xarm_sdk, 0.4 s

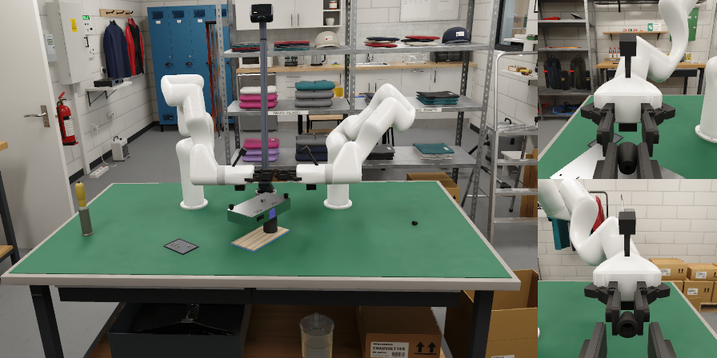R 404 43 254, 0 100 0, 100 0 1, 34. L 404 109 255, 1 -100 0, -100 -1 -1, 15. Camera 2058 201 797, -94 -8 -32, -8 100 -3
right.set_servo_cartesian([403.6, 43.0, 254.3, 114.3, -89.5, 155.9])
right.set_gripper_position(321)
left.set_servo_cartesian([403.6, 109.2, 254.9, -122.8, -89.5, -146.8])
left.set_gripper_position(147)

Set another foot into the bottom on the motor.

right.set_servo_cartesian([403.7, 43.0, 254.3, 110.9, -89.5, 159.2])
left.set_servo_cartesian([403.5, 107.0, 255.3, -123.2, -89.5, -146.4])
left.set_gripper_position(85)
